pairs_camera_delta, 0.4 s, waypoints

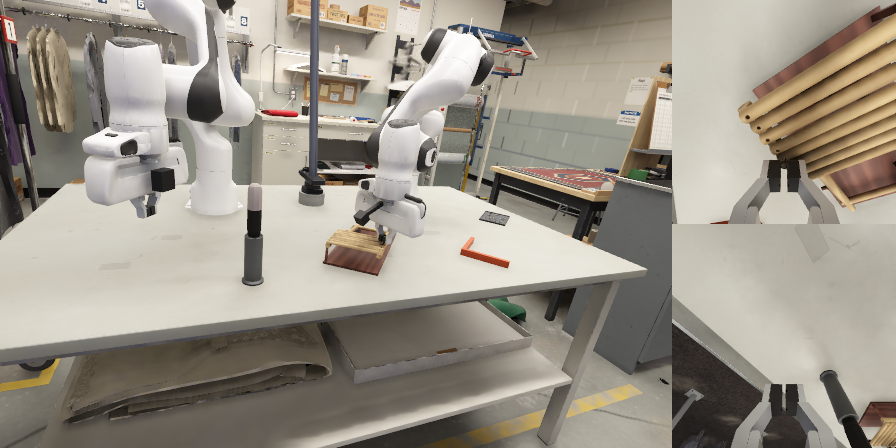R -349 -27 672, -9 94 34, 28 -30 91, 3. L 122 34 917, -10 94 33, -65 -32 69, 5. Camera 406, 10 -94 -33

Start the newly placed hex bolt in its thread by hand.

R: position x=+0 y=+0 z=+0 rotation rx=-0.4 ry=-0.1 rz=-0.4 grip=+4 | L: position x=+1 y=-1 z=-1 rotation rx=+0.0 ry=-0.2 rz=-0.1 grip=+1
